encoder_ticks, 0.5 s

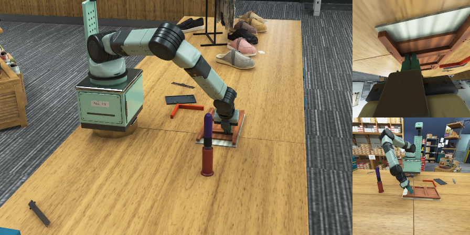R joints 36 71 38 95 -10 30 81, 493 11 42, 1 54 -84, -100 1 0, 6. Camera 688 -1697 901, -21 88 -43, 97 23 -1
2460,2859,2484,3134,1939,2386,2973,6

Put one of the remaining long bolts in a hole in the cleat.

2460,2859,2484,3134,1939,2386,2973,13
